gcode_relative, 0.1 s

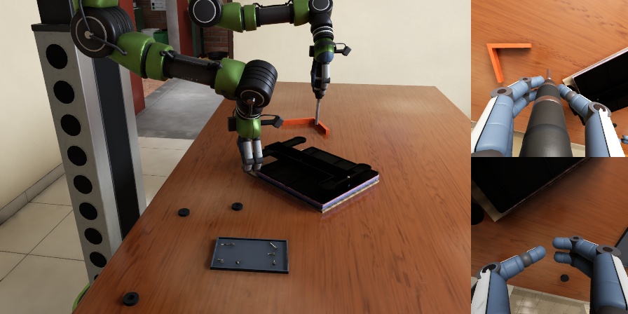R 384 -145 81, 0 -1 -100, 50 -87 1, 10, tips 0 -14 129, 12 13 131, -12 13 131. L 524 239 181, 0 -1 -100, 33 -94 1, 20, tips 0 19 145, 12 -17 146, -12 -19 146. Base. Camera 585 -974 511, -24 87 -42, 97 26 -2

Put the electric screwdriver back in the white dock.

T1 G91 G1 X0.0 Y0.0 Z0.0 A0.0 B0.0 C0.0 S9.7
T2 G91 G1 X0.0 Y0.0 Z0.0 A0.0 B0.0 C0.0 S4.7
M100 (base) -0.7 13.2 -0.2
